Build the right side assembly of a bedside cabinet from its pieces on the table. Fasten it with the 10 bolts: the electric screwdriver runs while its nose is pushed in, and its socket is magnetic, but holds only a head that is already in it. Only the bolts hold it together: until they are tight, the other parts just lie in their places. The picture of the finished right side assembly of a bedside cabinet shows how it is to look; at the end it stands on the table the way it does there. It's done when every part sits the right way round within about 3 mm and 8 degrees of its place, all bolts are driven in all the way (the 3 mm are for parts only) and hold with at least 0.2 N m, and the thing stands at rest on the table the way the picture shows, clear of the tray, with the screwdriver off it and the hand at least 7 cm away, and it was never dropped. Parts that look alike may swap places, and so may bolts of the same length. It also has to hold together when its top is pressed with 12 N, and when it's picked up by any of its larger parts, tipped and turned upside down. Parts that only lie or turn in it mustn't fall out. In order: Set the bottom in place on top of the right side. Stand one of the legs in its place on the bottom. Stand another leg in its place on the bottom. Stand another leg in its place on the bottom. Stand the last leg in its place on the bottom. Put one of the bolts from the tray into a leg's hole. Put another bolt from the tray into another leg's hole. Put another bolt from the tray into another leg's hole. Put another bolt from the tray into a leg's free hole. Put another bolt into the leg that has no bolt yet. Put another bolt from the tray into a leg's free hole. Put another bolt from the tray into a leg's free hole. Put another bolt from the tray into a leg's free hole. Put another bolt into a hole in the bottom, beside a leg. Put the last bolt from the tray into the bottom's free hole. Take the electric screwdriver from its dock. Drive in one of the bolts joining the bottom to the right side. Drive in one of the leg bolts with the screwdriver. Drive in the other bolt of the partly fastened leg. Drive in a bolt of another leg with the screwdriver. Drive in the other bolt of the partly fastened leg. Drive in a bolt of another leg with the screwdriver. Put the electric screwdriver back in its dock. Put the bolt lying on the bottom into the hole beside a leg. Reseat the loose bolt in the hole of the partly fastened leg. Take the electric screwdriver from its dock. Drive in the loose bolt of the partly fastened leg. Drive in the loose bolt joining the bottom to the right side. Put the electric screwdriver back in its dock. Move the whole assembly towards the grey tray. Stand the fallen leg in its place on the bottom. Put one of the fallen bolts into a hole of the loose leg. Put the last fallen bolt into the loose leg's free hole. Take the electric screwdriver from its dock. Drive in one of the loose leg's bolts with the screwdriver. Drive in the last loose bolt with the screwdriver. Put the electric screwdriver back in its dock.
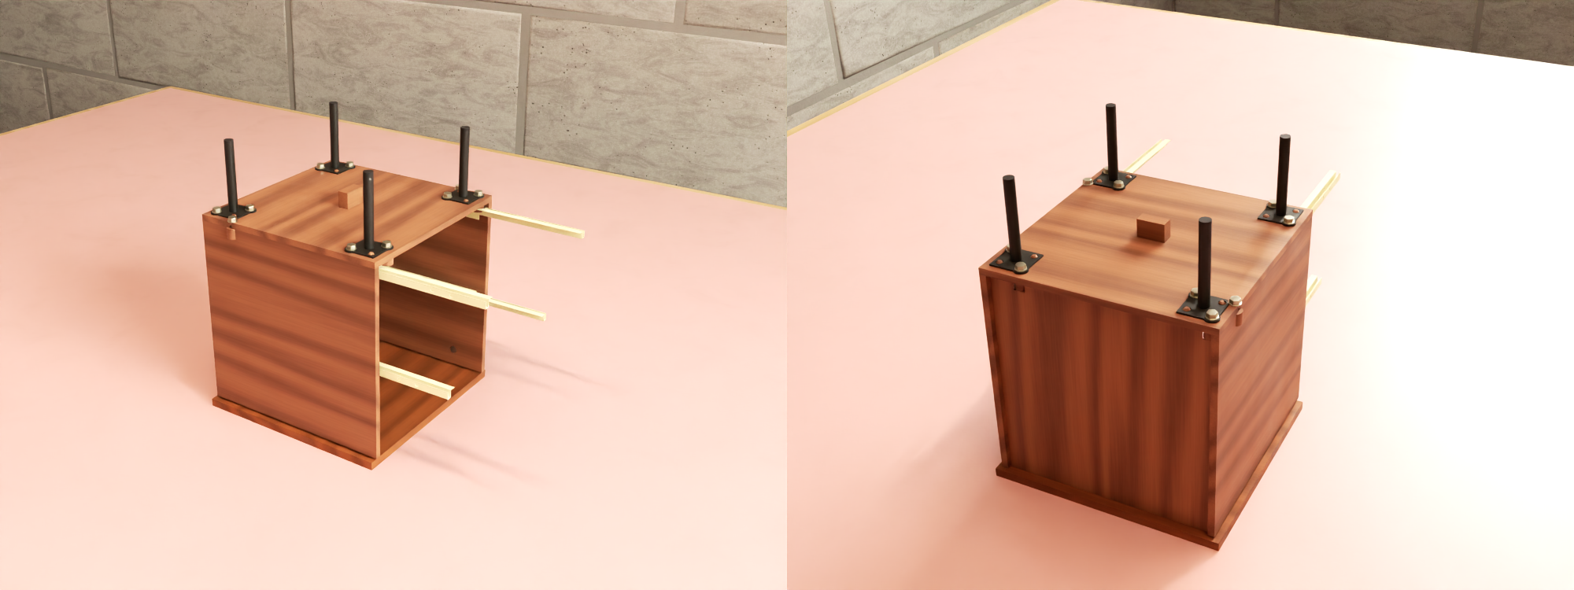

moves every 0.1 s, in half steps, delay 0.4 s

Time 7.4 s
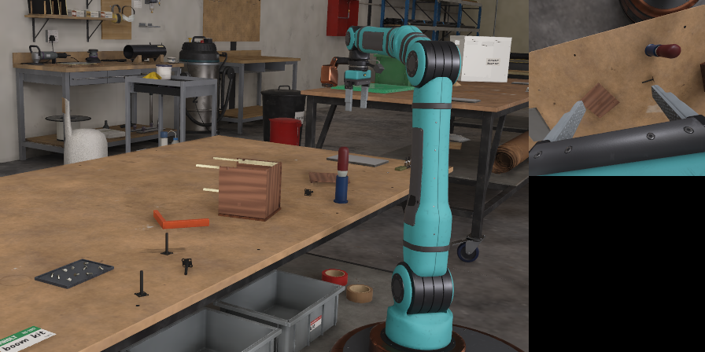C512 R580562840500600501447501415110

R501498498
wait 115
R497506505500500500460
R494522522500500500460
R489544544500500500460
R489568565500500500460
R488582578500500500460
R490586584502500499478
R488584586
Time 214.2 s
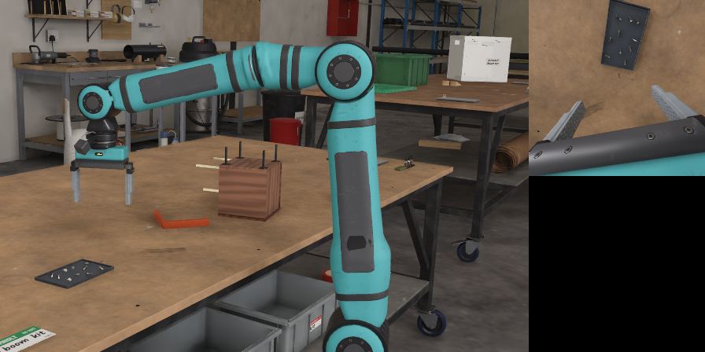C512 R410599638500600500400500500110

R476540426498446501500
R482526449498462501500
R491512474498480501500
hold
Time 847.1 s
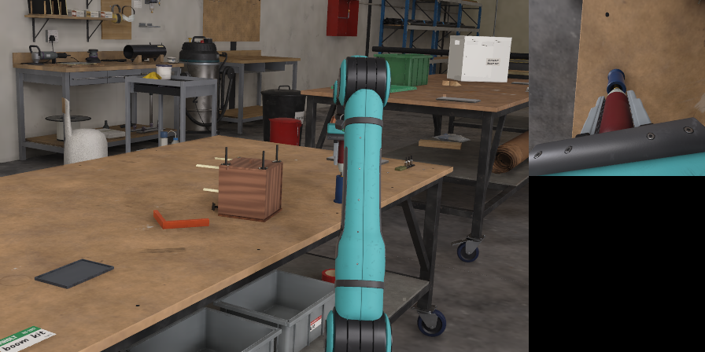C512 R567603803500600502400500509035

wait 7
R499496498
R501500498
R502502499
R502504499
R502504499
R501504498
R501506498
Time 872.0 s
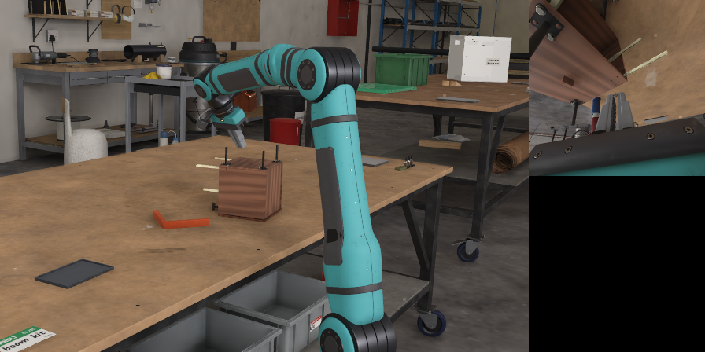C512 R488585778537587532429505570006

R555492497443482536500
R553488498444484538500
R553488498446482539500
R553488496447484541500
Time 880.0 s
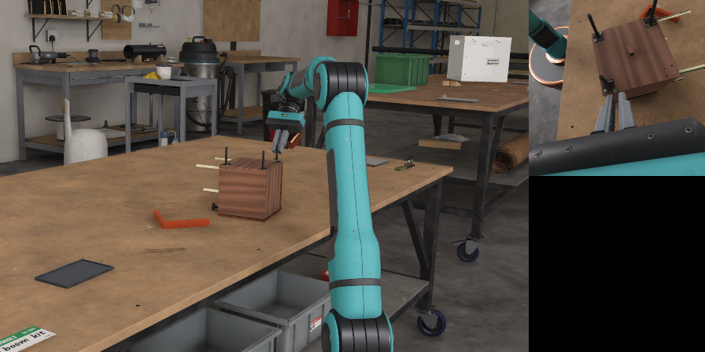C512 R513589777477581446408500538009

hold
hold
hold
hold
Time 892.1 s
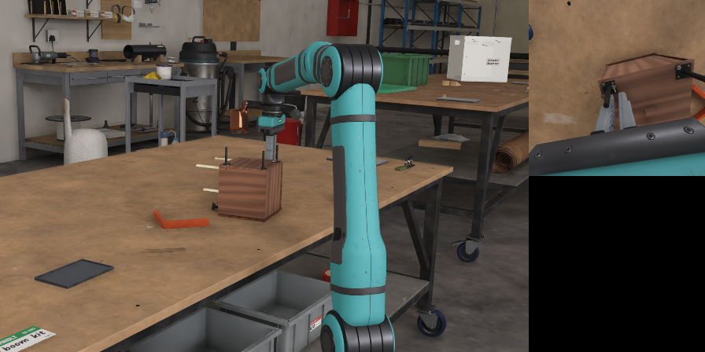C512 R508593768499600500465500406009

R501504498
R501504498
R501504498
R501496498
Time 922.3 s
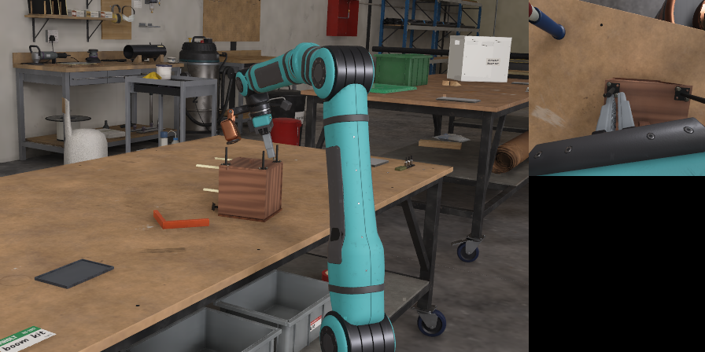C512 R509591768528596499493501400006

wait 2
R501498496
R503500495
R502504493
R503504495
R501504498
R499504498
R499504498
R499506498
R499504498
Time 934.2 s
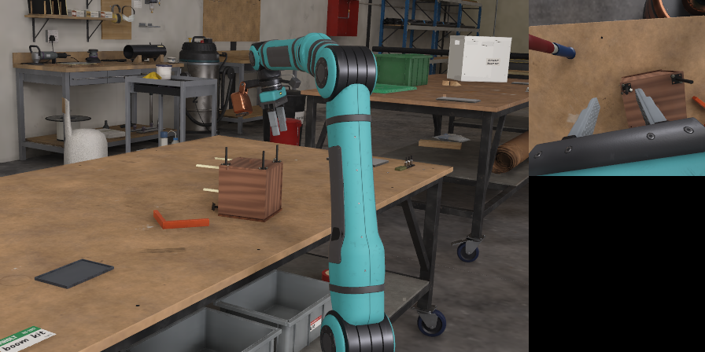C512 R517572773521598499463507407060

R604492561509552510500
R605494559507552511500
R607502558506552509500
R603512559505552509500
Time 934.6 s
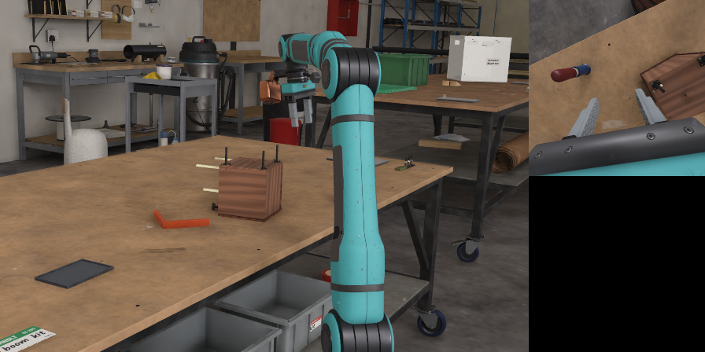C512 R534568783514599500434509425060

R595530553505552509500
R583544546505552511500
R561550533502544508500
R540544524502532506500
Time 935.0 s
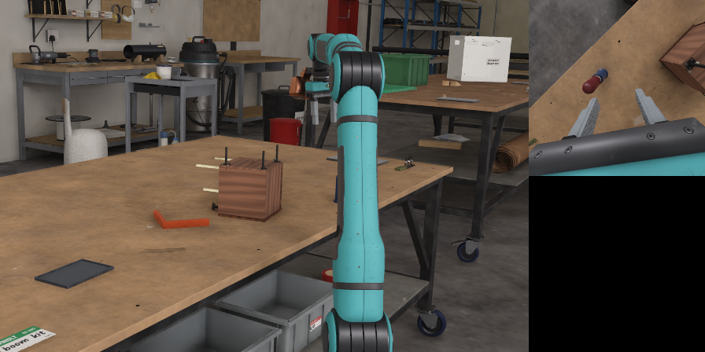C512 R552568794507600500413506450060

R518528514
R507512504502506501500
hold
hold
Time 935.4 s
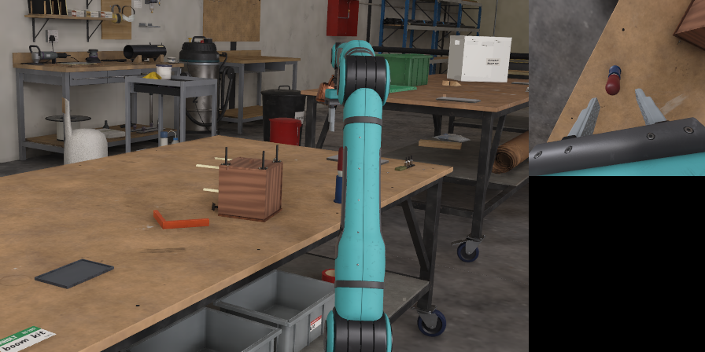C512 R566576802501600500402501478060

hold
hold
hold
hold
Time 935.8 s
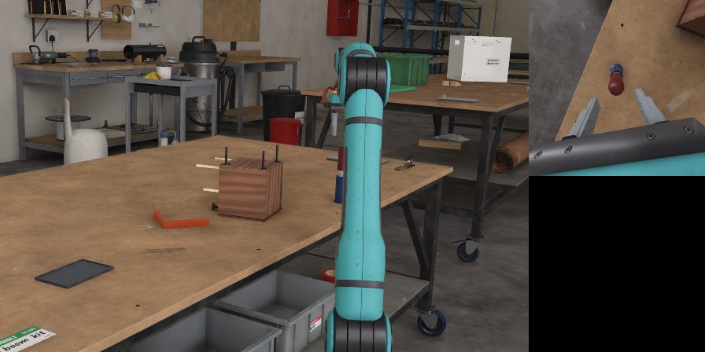C512 R567578803500600501402500483060

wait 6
R501502498
R501520498
R501544496
R501570498
R504588499
R502594499
R498594501
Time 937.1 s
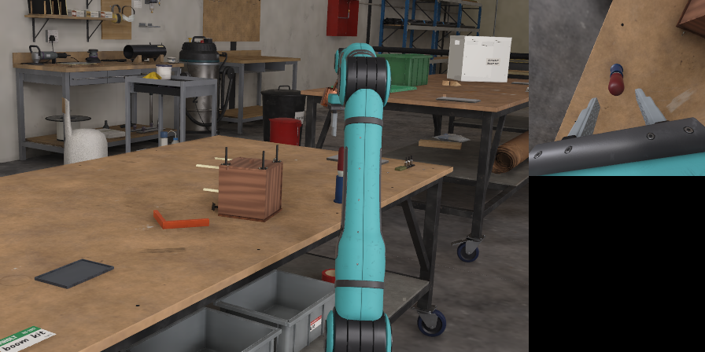C512 R567579803500600501402501482060

R498578499
R499560498
R501540498
R499526496
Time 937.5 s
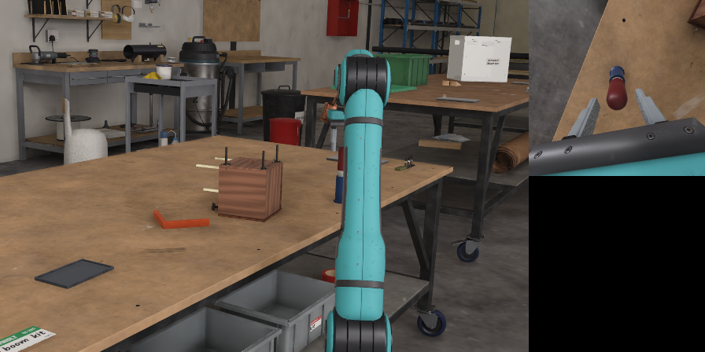C512 R568594803500600501402500482060

R499516498
R499512498
R501508498
R501506496
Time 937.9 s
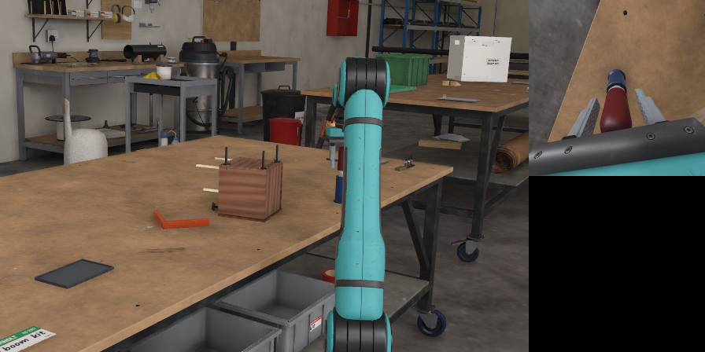C512 R568606803500600501402501482060

hold
R501502498500500500460
R501502498500500500460
R501502498500500500460
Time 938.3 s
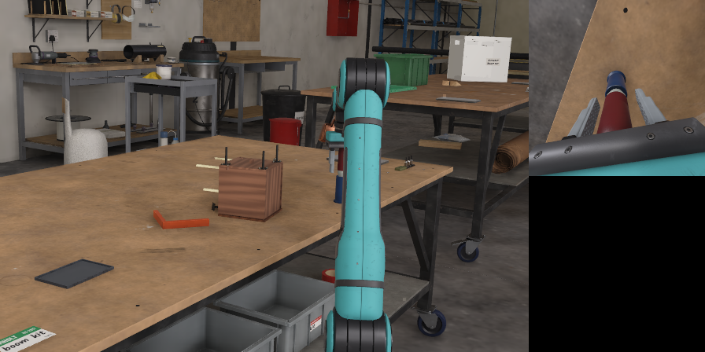C512 R567609804500600501402501482060

R499502498500500500464
hold
hold
hold
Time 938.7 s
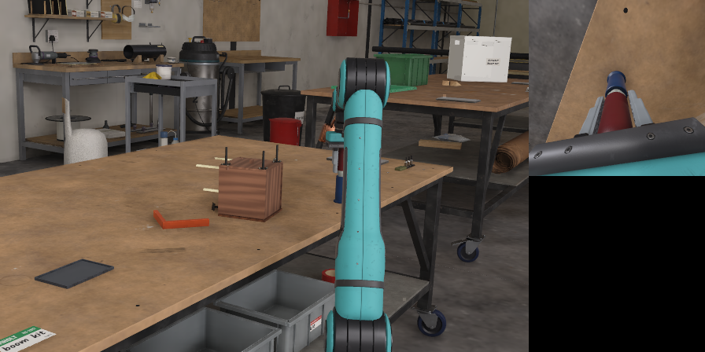C512 R568609803500600501402501482036

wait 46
R497482497
R497456497
R497422497
R501394498
R504384499
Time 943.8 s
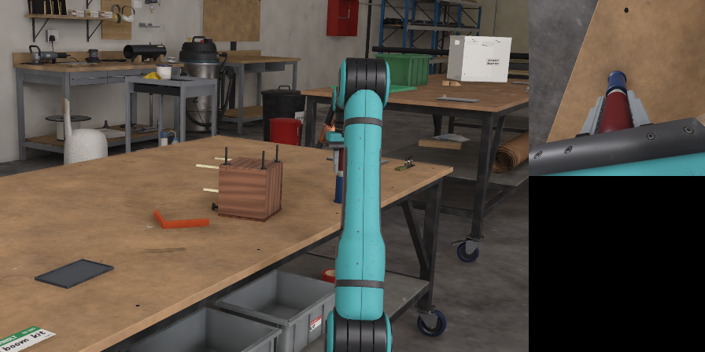C512 R568609803501600501402501483035

R502382499
R486386485500504500500
R462392467500506500500
R437400453500510500500
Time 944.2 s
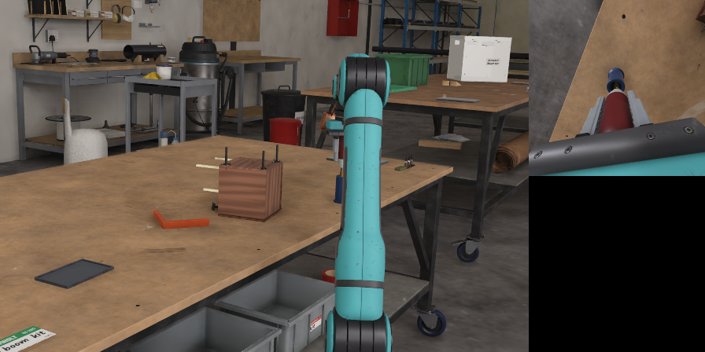C512 R567597803500600501402501482035

R421408447500512500500
R413414447498514501500
R411418447498516501500
R410420444501516502500
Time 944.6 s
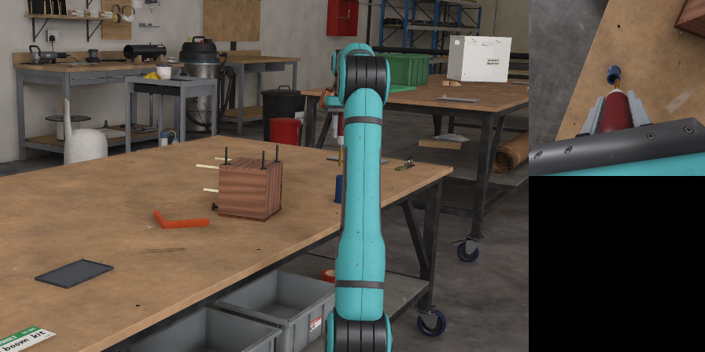C512 R564578801500600501401501485035

R409424440501516502500
R405436433501514502500
R400448428498514501500
R393468426498514501500
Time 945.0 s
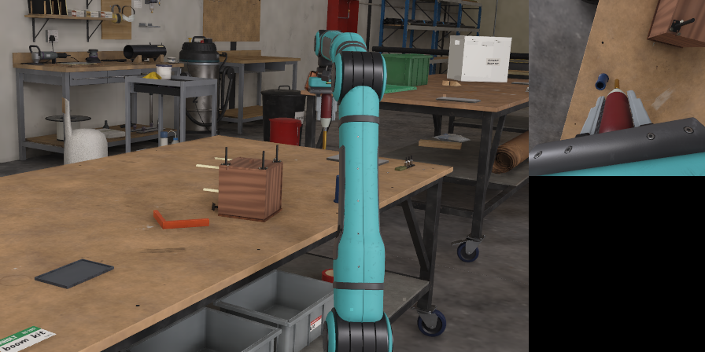C512 R549564792501600501400501493035

R390480424500516500500
R389492427501516502500
R390498430501514502500
R419520447499510502500
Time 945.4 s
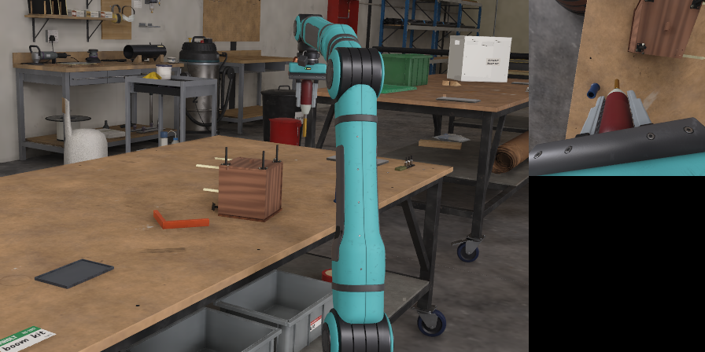C512 R532554781500600501400500502035

R458546468500506500500
R497560488500504500500
R512556499
R511534501
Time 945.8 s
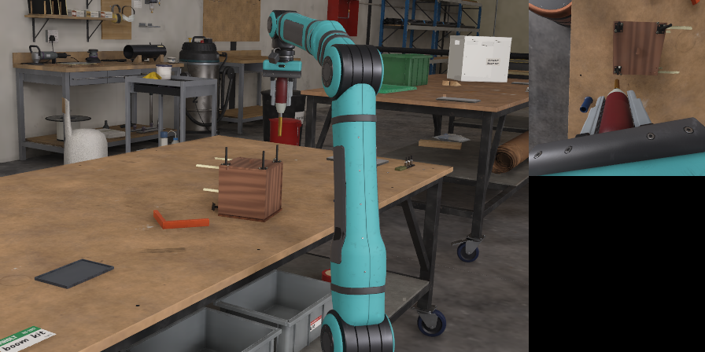C512 R512553769500600501401500511035

R506514498
hold
hold
hold
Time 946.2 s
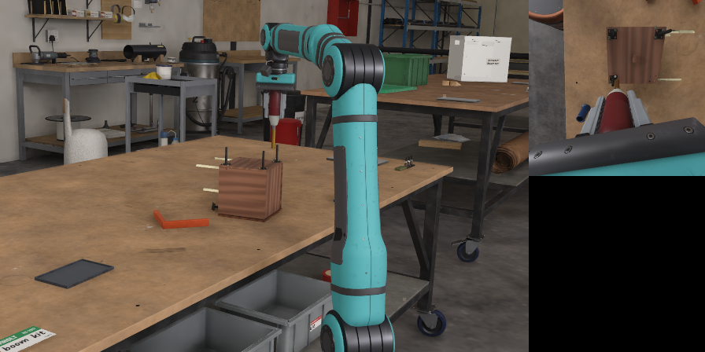C512 R510563767500600501401500514035

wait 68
R501500496
R503508495
R504516491503500503500
R508520485508500508500
R511518480516500512500
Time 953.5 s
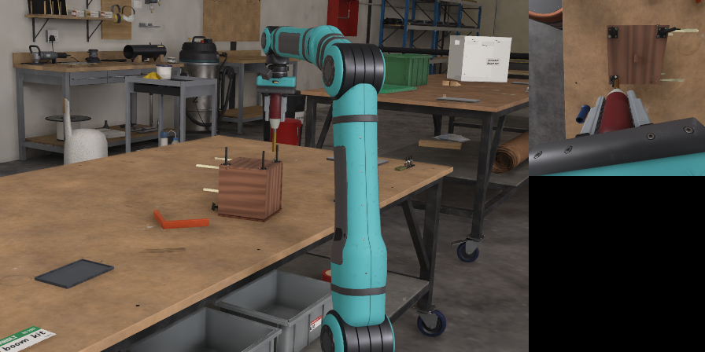C512 R511564767500600501401500513035

R515508477523500517500
R516504475528500519500
R519502472531500521500
R521506471533500522500
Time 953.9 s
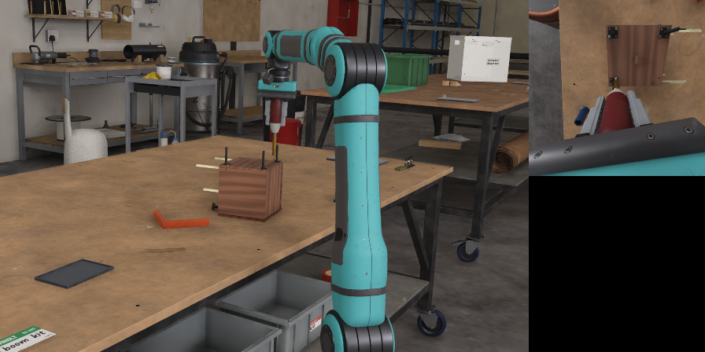C512 R511568766498600503401497513035

R521508469535500522500
R518510474531500521500
R510506483
R502504493
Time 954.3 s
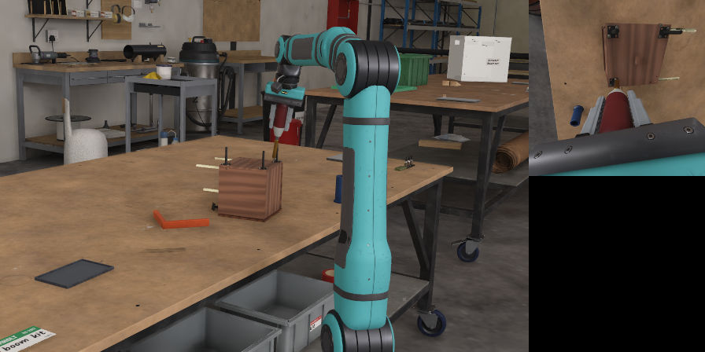C512 R514569762487597519402484512035

hold
R499502498502498499500
R501500498503490497500
R499502498506480492500
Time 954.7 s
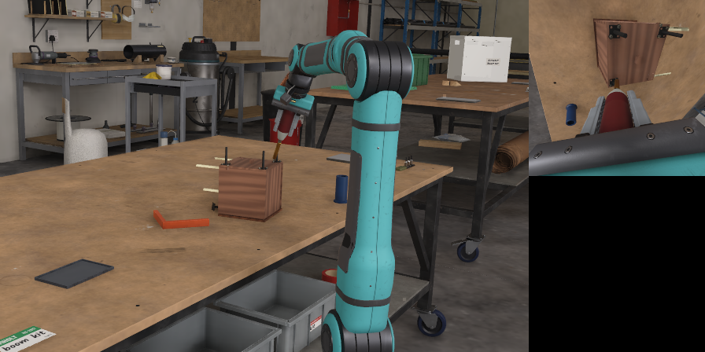C512 R517571759477591534404473508035

R500502500508470490500
R500502500508464485500
R500502500508458483500
R499502502505458482500
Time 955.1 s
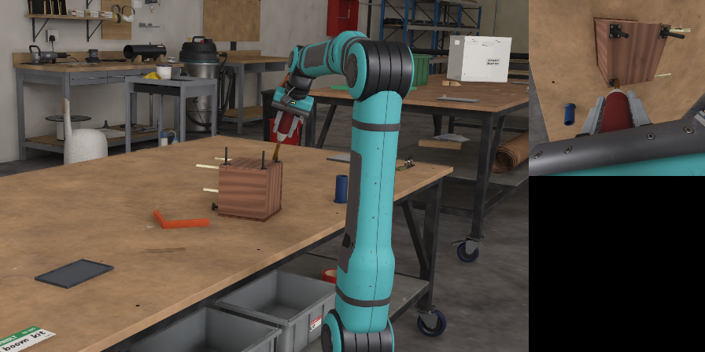C512 R516572759477591534404474505035

R497502503504462484500
R497500503501478489500
R497496503495502497500
R497496503488526503500
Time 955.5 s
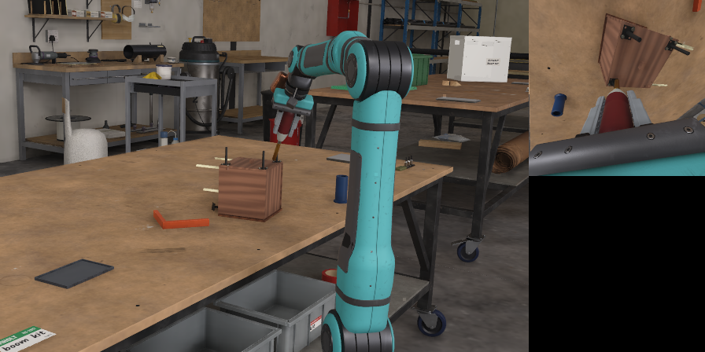C512 R516572759477591534403482483035

R497498503486540508500
R498500501489544511500
R498500499491544513500
R499500498491544513500
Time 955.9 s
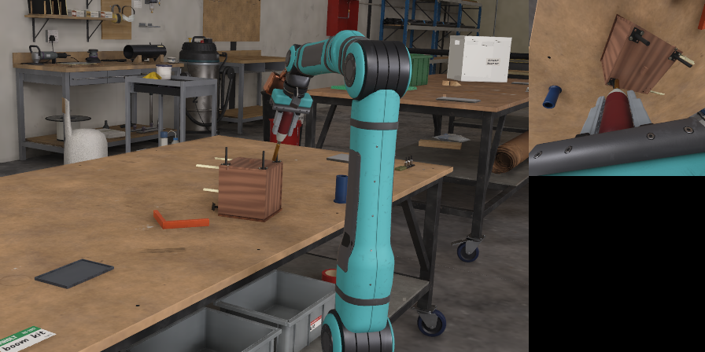C512 R516572760479593530404488473035

R500500500491544513500
R500500500491544513500
R499500498491544513500
R499500498491544513500
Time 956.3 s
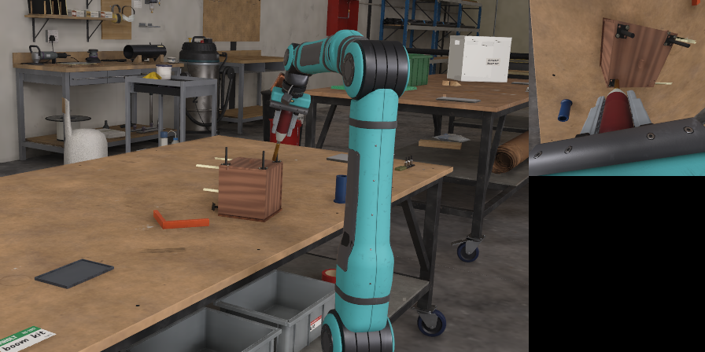C512 R515572760481594529402480499035

R499498498493544512500
R499498498491544513500
R499498498491544513500
R499500498492536508500
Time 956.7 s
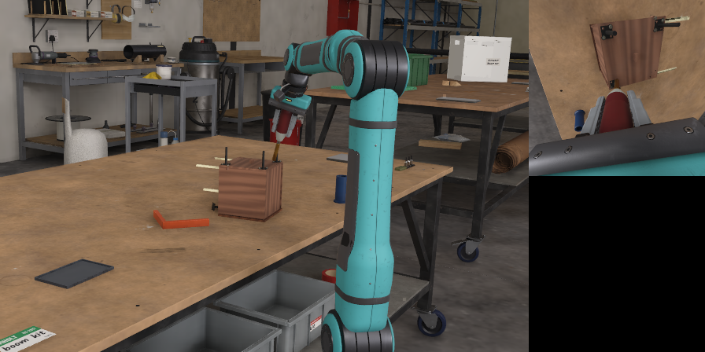C512 R515572760480594528407473526035

R498498501494514502500
R495496504494492491500
R494494508492476486500
R491492511491470482500
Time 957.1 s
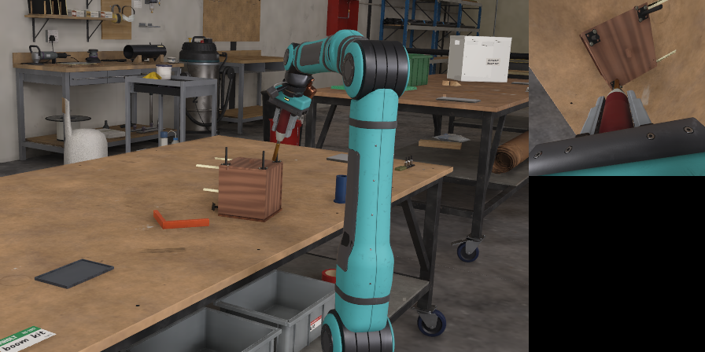C512 R515572760480594528419468550035

R491490511489468482500
R489490513487466481500
R489490513485466483500
R487490514485466483500
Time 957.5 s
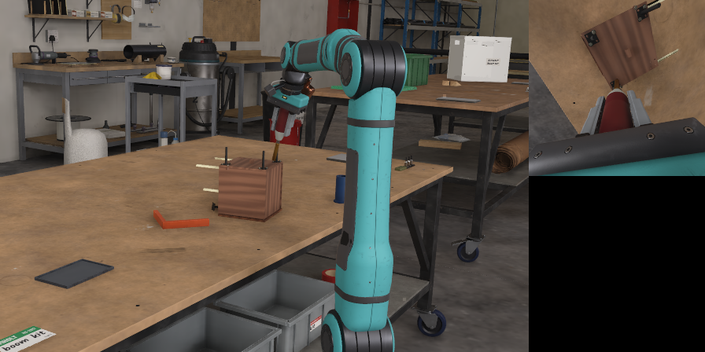C512 R515572761484596524416474548035

R487492514486468485500
R489494511484472486500
R491494511484476488500
R492494508487484491500
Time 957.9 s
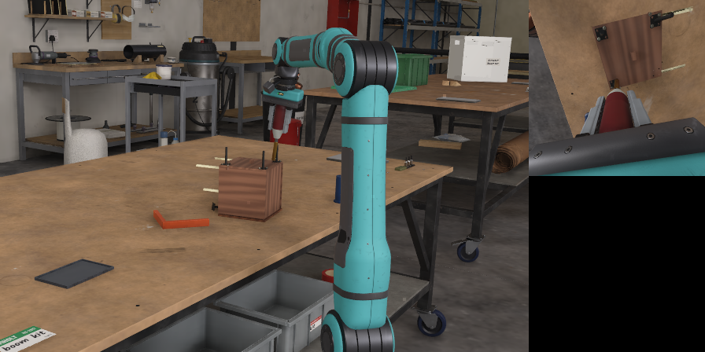C512 R513571764491599513406487531035

hold
hold
hold
hold
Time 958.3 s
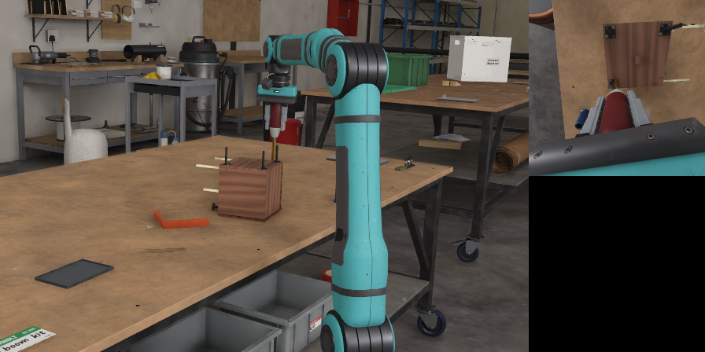C512 R511570767499600503401498516035

hold
hold
hold
hold
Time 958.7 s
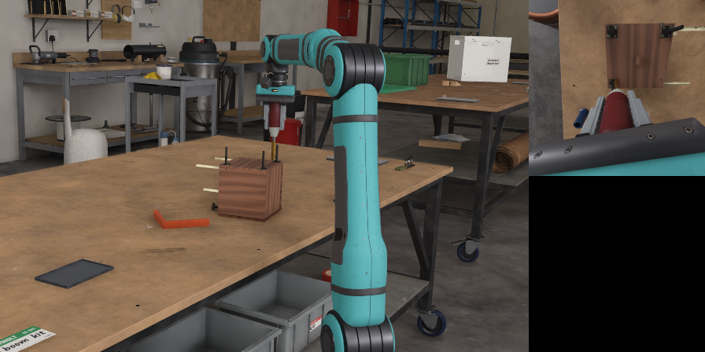C512 R510570767500600501401500514035

hold
hold
hold
hold
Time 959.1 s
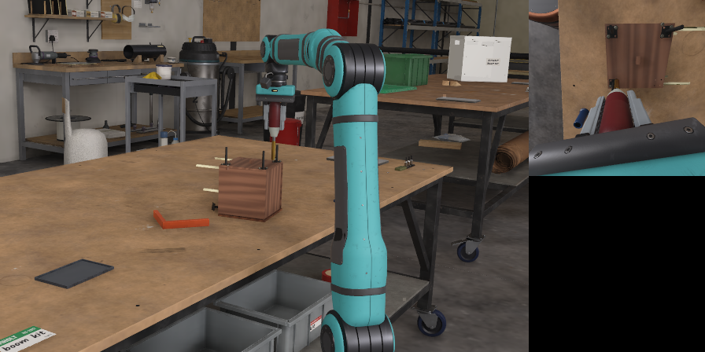C512 R510570767500600500401500514035

R501494498501498502500
hold
hold
R499498498
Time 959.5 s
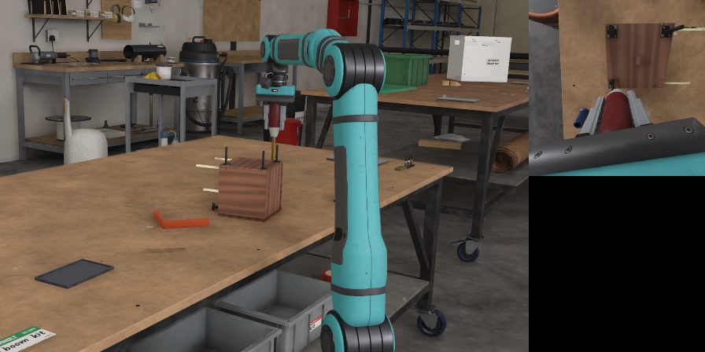C512 R510570767500600500401500514035

R499504498
R502506499
R502506499
R500508500
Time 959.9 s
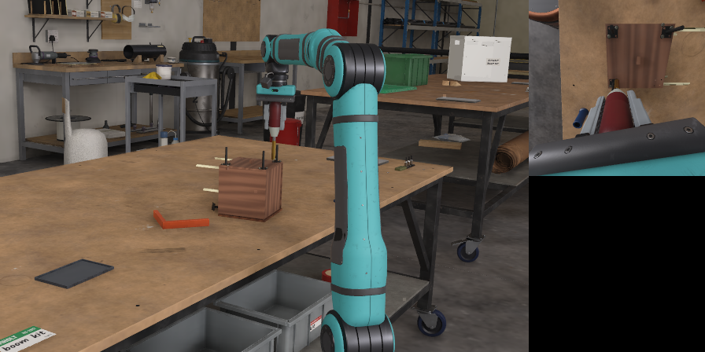C512 R511570767500600500401500513035

hold
R499506498
R499506498
R499508498
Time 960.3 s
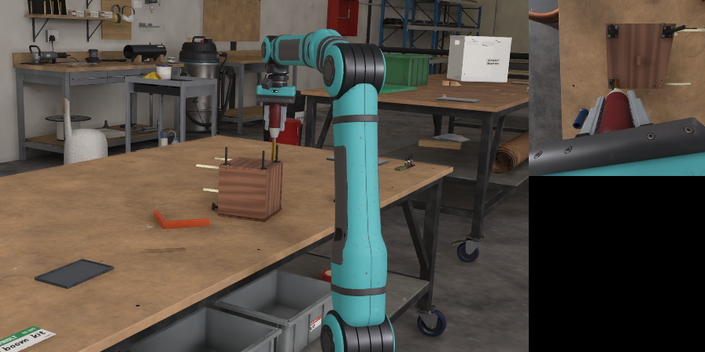C512 R511571767500600500401500513035

hold
R500508500
hold
hold
